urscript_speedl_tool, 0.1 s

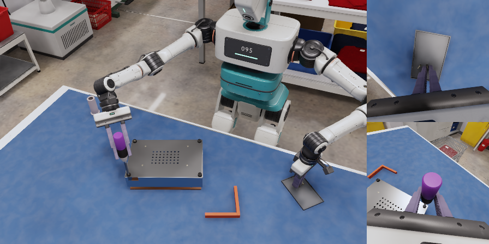R -261 879 742, 23 70 -67, -95 0 -32, 36. L 409 1096 744, -3 100 4, -77 0 -64, 8. Base. Camera 1111, -3 70 72, 100 5 0

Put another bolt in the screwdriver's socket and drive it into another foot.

speedl(in_tool([0.006, 0.007, 0.006, 0.03, 0.00, 0.03]), a=5) # right
rq_move(254) # right
speedl(in_tool([0.000, 0.000, 0.000, 0.00, 0.00, 0.00]), a=5) # left
rq_move(237) # left
set_base([0.000, 0.000, 0.00])
